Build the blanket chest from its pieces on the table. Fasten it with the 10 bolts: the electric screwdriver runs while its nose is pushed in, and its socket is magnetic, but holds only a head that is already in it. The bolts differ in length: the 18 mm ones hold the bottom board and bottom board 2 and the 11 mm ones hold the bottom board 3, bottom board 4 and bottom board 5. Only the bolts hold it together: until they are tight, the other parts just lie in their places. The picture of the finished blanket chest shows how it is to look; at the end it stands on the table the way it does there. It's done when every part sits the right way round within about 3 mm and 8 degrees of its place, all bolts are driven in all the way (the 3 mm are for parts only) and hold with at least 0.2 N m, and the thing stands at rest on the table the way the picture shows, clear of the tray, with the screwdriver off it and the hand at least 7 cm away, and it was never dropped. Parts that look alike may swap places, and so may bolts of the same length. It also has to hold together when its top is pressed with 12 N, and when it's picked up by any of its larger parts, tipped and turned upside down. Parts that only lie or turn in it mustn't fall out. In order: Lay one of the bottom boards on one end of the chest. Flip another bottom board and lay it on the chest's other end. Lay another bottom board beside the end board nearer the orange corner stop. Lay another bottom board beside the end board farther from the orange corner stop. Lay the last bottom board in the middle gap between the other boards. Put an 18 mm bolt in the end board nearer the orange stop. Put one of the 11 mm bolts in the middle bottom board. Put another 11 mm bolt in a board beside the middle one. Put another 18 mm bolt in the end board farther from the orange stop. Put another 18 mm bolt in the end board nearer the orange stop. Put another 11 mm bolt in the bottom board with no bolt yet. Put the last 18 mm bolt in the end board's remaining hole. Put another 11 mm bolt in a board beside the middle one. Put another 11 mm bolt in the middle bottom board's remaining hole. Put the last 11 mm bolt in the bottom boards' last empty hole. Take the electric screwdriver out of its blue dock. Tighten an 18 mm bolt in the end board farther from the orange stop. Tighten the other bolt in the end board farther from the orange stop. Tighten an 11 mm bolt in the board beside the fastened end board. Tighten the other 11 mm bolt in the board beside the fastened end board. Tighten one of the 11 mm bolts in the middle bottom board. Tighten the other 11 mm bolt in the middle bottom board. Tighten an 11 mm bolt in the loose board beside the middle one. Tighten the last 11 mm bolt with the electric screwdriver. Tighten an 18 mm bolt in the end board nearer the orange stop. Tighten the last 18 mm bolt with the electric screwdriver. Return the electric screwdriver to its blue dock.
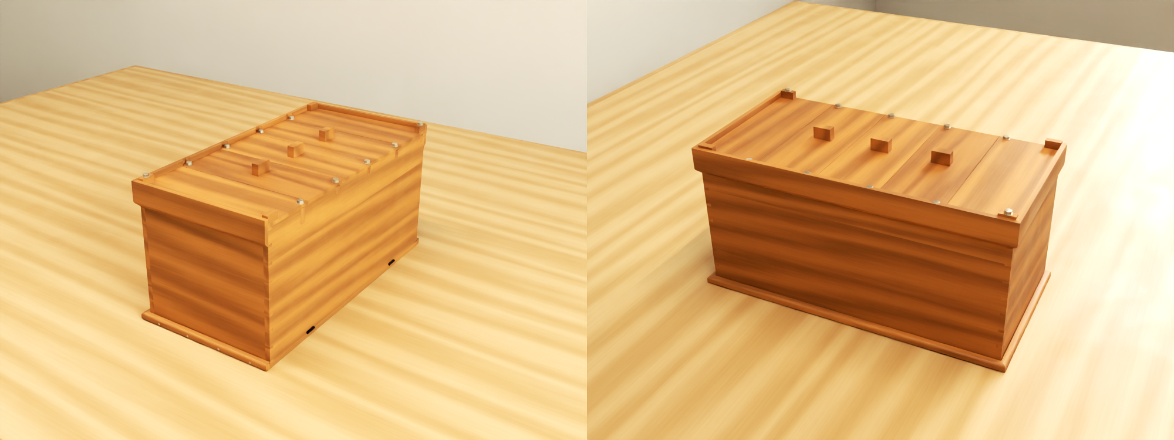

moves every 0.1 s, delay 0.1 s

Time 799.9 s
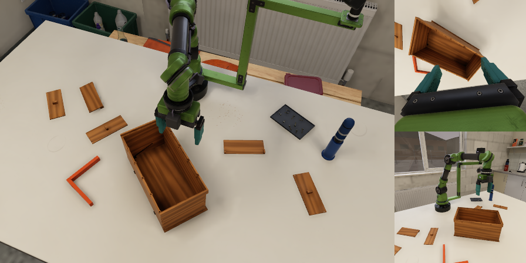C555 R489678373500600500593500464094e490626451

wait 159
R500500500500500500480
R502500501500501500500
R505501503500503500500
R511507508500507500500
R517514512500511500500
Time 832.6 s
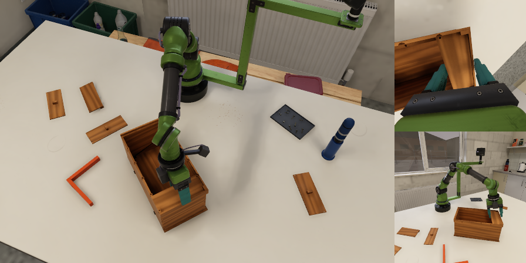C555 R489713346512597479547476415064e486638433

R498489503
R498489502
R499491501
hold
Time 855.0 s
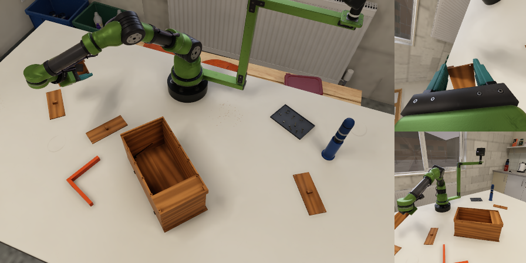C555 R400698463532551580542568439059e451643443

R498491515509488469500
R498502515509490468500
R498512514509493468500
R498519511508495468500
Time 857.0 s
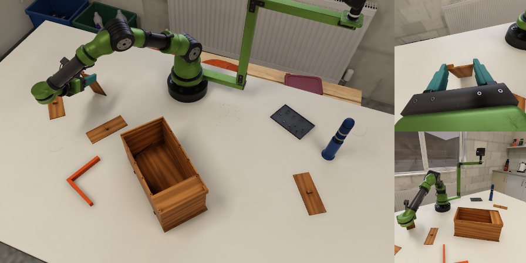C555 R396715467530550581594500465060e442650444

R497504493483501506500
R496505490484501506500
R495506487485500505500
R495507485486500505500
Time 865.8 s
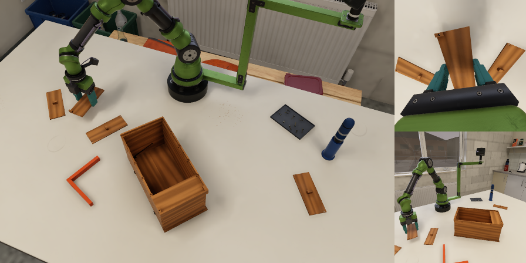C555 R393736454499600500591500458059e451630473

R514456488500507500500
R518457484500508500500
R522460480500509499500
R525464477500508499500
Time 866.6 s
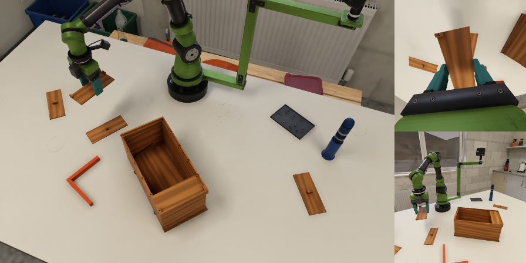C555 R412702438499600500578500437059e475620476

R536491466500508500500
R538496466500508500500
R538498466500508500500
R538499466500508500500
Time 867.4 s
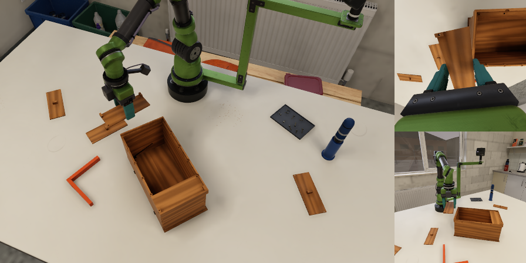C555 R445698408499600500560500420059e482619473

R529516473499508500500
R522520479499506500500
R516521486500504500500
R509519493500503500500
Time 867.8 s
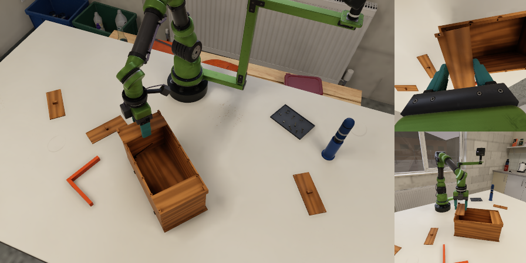C555 R458704397499600500551501414059e480621467

R503514497
hold
R500501500
hold
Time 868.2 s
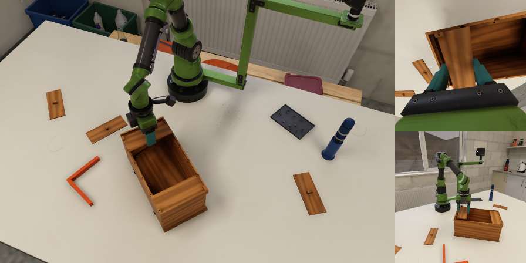C555 R461710395499600500549501413059e479622463

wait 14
R500501500
R500503500
R500505500
R500507500
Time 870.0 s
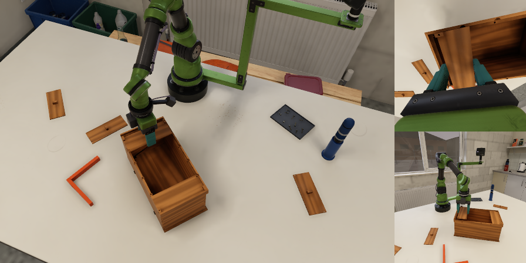C555 R461711395499600500549501413059e479622463

R500507500
R500505500
R500503500
R501502501
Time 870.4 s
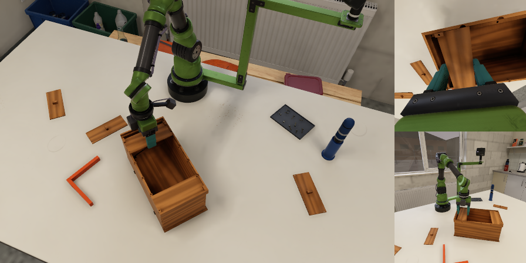C555 R461713395499600500549501413059e478622462

R502502501
hold
R502501501500500500515
R502501501500500500505
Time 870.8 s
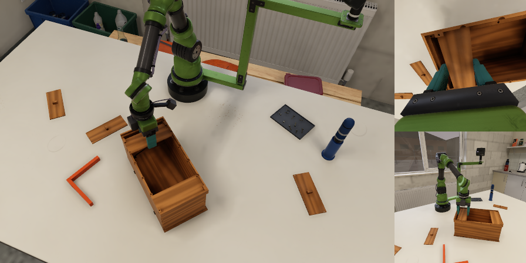C555 R461714395499600500548500413059e478622462

hold
R501501500
hold
hold
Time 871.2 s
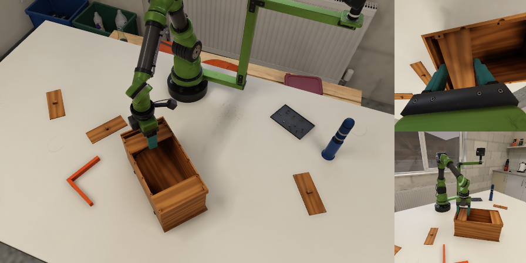C555 R461714395499600500548500412064e478622462

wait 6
R500500500501500500500
R500499500504500502500
R500498500507500504500
R501498499510500505500
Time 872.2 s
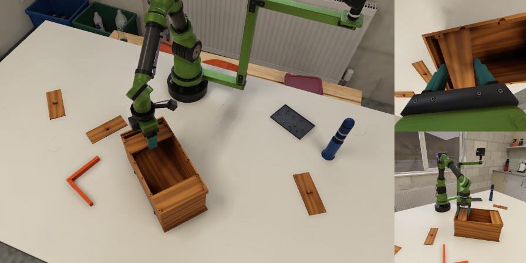C555 R461714395497600504548505413064e478623461

R501499500511500506500
R500498501510500506500
R499498503507500504500
R498499505504500502500
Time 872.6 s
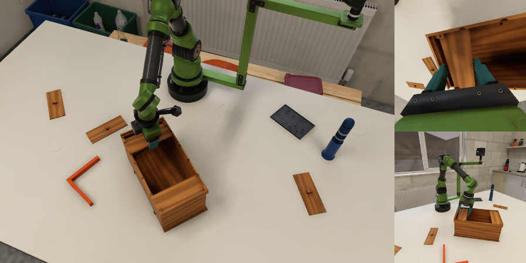C555 R461713395489598519547522415064e478625455

R497500507
R496501508
R496500507
R498500506
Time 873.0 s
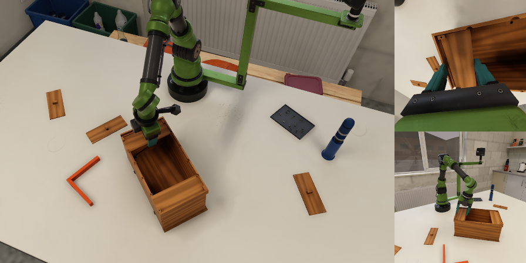C555 R460713398488597521547524415064e478625455

R499500505
R499500504
hold
hold
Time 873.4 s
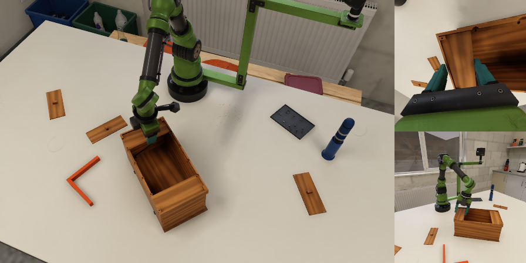C555 R459713400488597521547524415064e478624457

R500499500
R500498499
R501495498
R502491497
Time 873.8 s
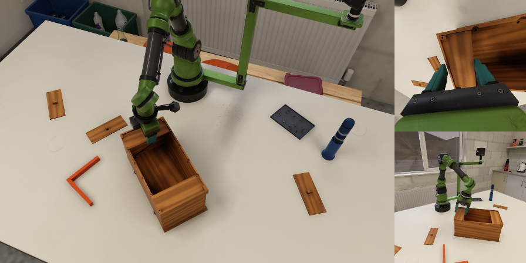C555 R459712400488597521547524415064e479624457

R502489497
R501490498
R500494499
hold
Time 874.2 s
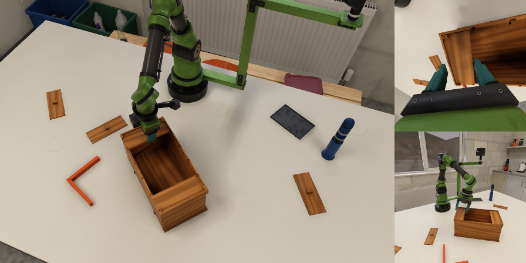C555 R460708399488597521547524415064e479624458

R500499500
hold
R500500500
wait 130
R497500500
R492500499500500501500
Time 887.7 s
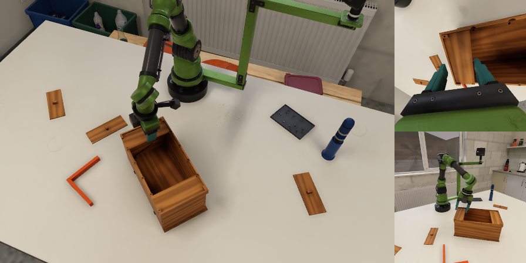C555 R460708399488597521547524415064e479624458

R484500497499500502500
R475499496498500503500
R470498496498500504500e490503498
R468498496498500504500
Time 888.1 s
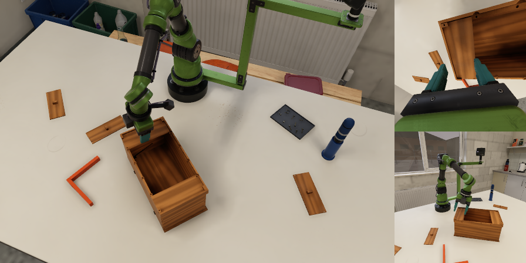C555 R453708398485597520546524415064e478624457

R468499496498500504500
R469500496498500504500
R474502496498500503500
R482506498499500502500
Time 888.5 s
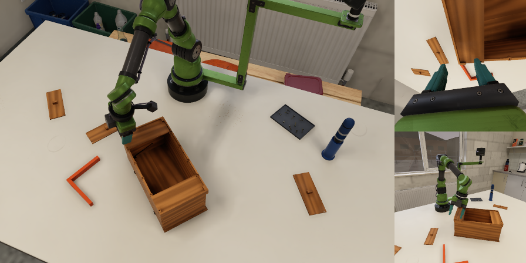C555 R439707396480596517545525414064e474626456

R491509500
R497510500499500501500
R500509501
R502505501
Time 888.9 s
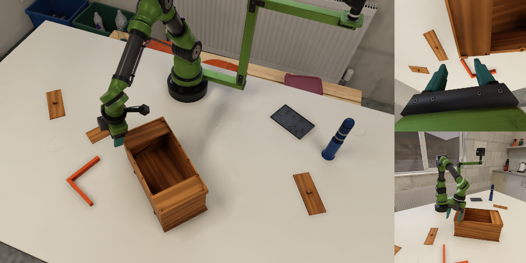C555 R434711395478596516544524414064e472627454

R503502501
R503501501
R502500501
hold
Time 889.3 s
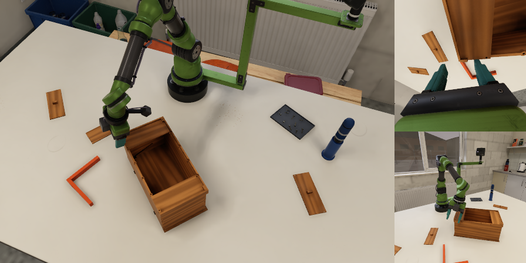C555 R435712396477596515544524414064e472627454

R501500500
hold
R500499500
R499497499
R498493499
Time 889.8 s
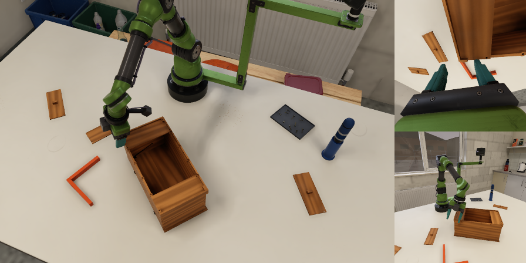C555 R435712396477596515544524414064e472627455

R497489499
R498488499
R499489499
R499493500
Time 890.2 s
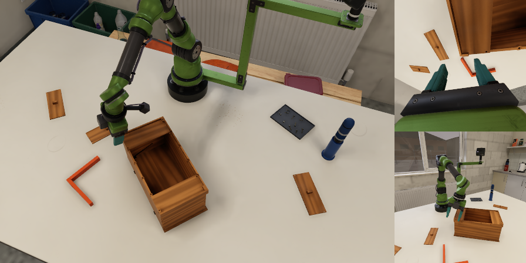C555 R434707395478596515544524414064e472626455

hold
hold
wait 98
R499500501500500500496
R497499503
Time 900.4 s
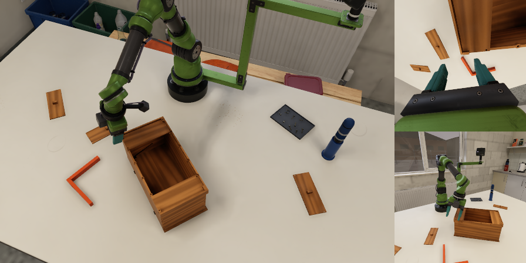C555 R434706395477596515544524414064e473626455

R492500507500501499492
R484504513500501497500
R477508520499501496495
R470511525499502496500
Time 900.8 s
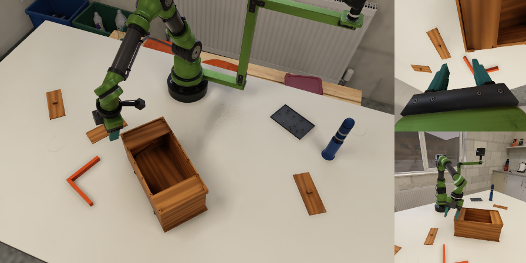C555 R430707398480597515544523413056e472626457

R466514528499502495496
R464516530498502494500
R464516532498502494496
R463516532499502495500
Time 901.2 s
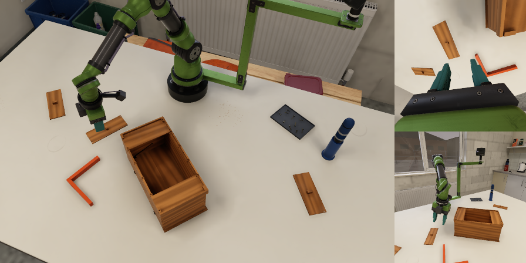C555 R416713410488598514543518412048e466627460

R463516531499502495496
R464516531499502495500
R463516531498502495496e472512508
R463517531498502495500
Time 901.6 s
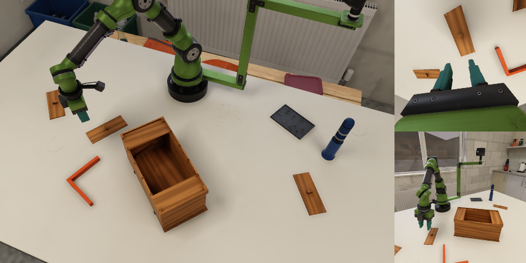C555 R399720424497599512542513410040e456630462

R464517531499502495496
R464516531499502495500
R464516531499502495500
R464516531499502495500
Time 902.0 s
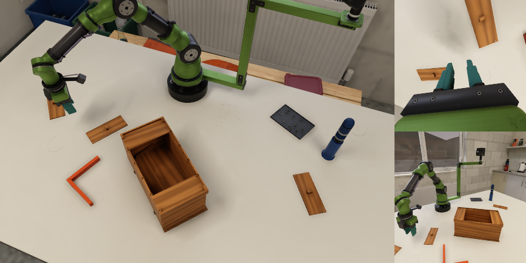C555 R383727438505599510540507408032e443638465

R464516531499502495500
R464516531499502495500e470535505
R466516529499502495503e473538500
R471516524499502496500
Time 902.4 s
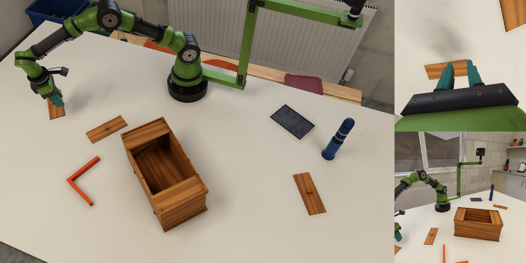C555 R367734452514599508537502407032e429652468

R478515518500501498500
R486512512500501499495
R493508506
R497504502500500500500e498506497
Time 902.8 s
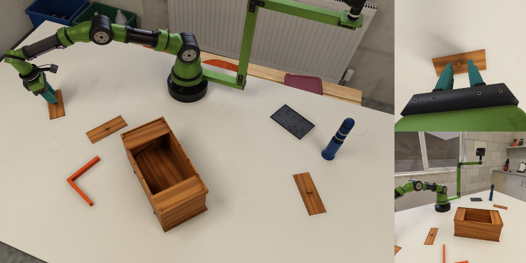C555 R357740460519598507535500406035e420666469

hold
hold
R500500500
hold
hold
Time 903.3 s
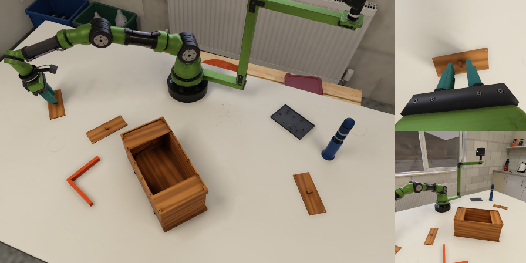C555 R356742460519598507535500406030e420668469

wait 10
R500501500
R500504500
R501507501
R501510501
R501511500
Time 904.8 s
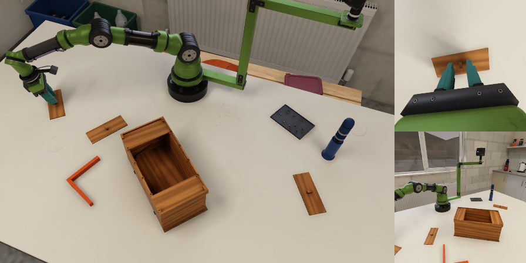C555 R357743461519598507535500406030e420668469

R501510500
R500507500500499500500
R500504500
R499502500
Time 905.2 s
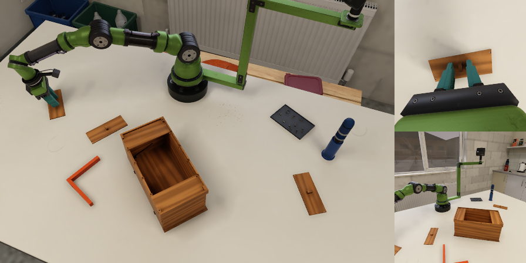C555 R357747461520598507535500406030e419669469

hold
hold
R500500500500500500470
hold
hold
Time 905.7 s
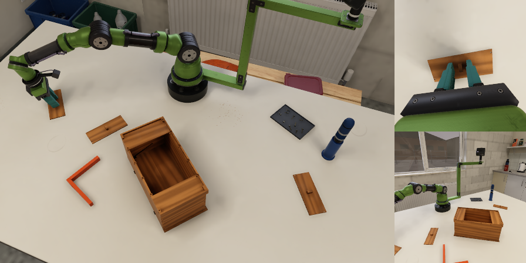C555 R357748461520598507536500407030e419670469

hold
hold
hold
hold
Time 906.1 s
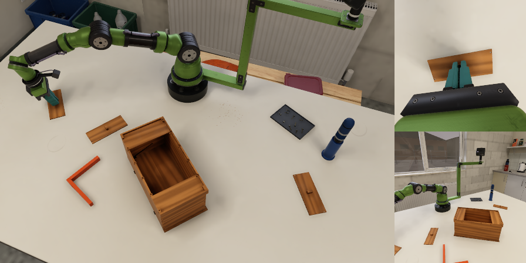C555 R357748461520598507536500407007e419670469

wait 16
R500499500
R501497500
R501493500
R500490500
R501483500500502500500
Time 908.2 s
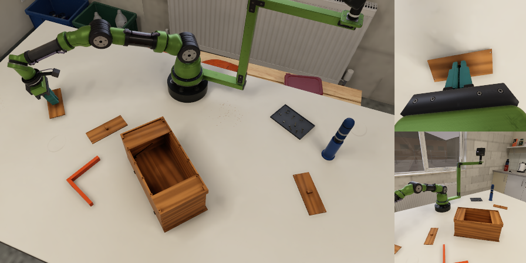C555 R357746461519598507536500407007e419669469

R502475499500504501500
R503467497500507501500
R506460495500509501500
R510455493500511501500
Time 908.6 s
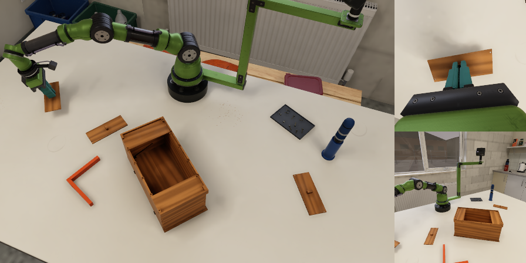C555 R358734460519598506528500404007e422663469

R514454490500513501500
R519456486500513501500
R524458483500513500500
R529463480500513500500
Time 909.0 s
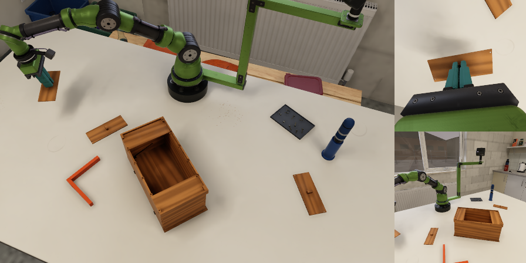C555 R365714455517599502509501400007e430650468

R533468477500514500500
R536474474500513501500
R539481473500513500500
R541488472500513500500
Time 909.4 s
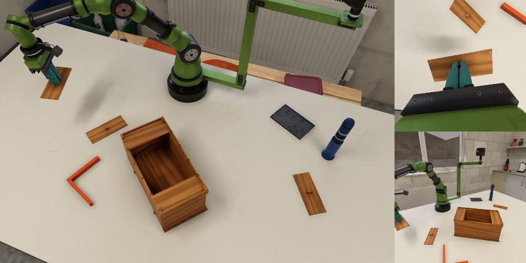C555 R380701444515599499489500401007e444637465

R541492471500513500500
R542495470500514500500
R542498469499514500500
R542499469499513500500
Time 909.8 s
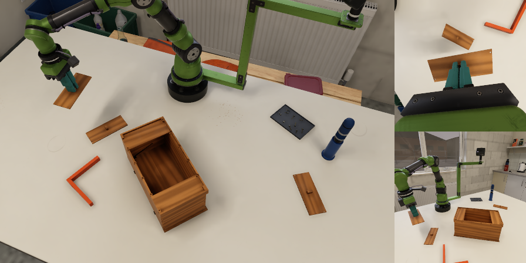C555 R399698431514599495468500405007e459628465

R542499470499513499500
R542500470499514499500
R543500469500514500500
R543500470500513500500
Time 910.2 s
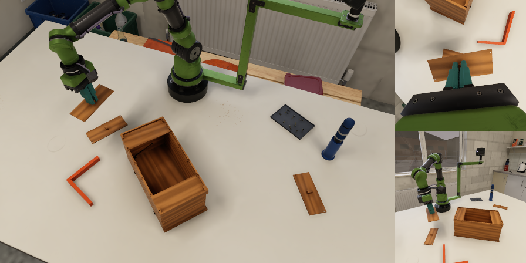C555 R417698418513599491450499414007e470623466

R543500470499513499500
R543499469499514499500
R543499469499514499500
R543500470499513499500
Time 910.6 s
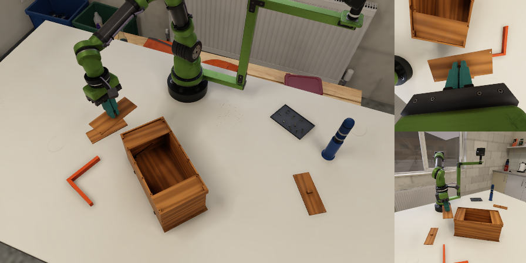C555 R437697404511599488433499426007e478621468

R543501470499513499500
R542504471498514499500
R540509472498513498500
R533514476499511498500
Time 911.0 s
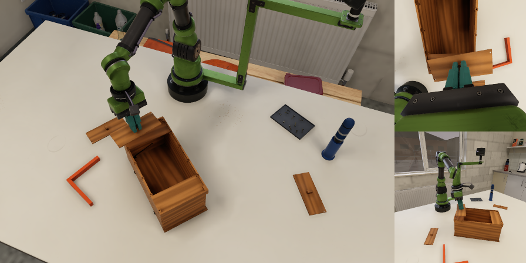C555 R456699391510598484420498441007e483620468

R526518481499510499500
R517517488499507499500
R509514494499504499500
R504510498
